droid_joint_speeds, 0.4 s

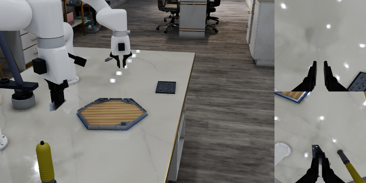R joints 61 -54 -51 138 -39 85 -30, 380 -374 246, -1 -1 -100, 86 -51 0, 7. L joints 5 -21 -25 162 -14 38 105, 345 417 91, 1 0 -100, 93 38 0, 18. Camera 814 -1153 620, -22 89 -39, 97 23 -2

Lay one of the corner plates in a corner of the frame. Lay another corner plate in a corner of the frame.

[0.54, 0.08, -0.15, 0.23, -0.07, -0.32, -0.40, 1.00, -0.50, 0.09, -0.26, -0.10, -0.06, 0.00, 0.57, 0.80]
